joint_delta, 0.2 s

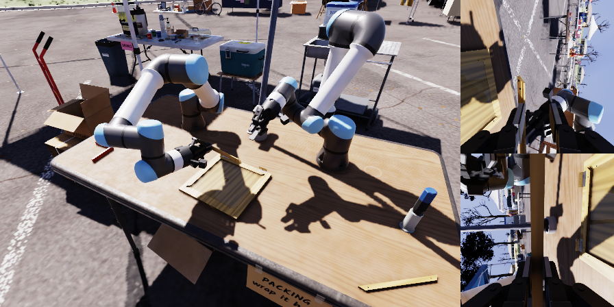R joints 17 47 58 29 62 -83, 475 -39 207, -95 21 -22, 22 -5 -98, 13. L joints 38 -6 148 207 115 -79, 385 127 278, 91 -17 -38, 37 -7 93, 30. Camera 1122 430 773, -70 -39 -60, -47 88 -3

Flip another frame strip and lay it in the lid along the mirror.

R510450551665528575494 L389422518398423484500
